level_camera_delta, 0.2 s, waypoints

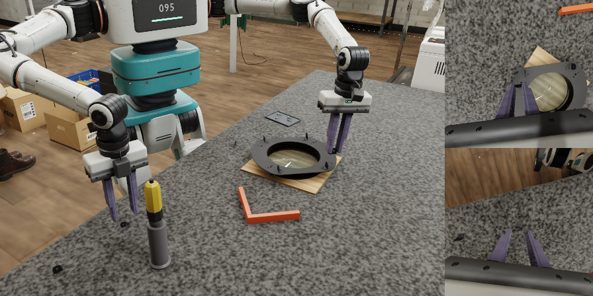R -233 589 737, 0 100 0, 83 0 55, 38. L 316 551 974, -6 100 0, -99 -6 -14, 17. Base. Camera 1400, 0 49 87, 100 0 0

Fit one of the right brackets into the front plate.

R500500500500499499500 L497520498505500500497 B500500499
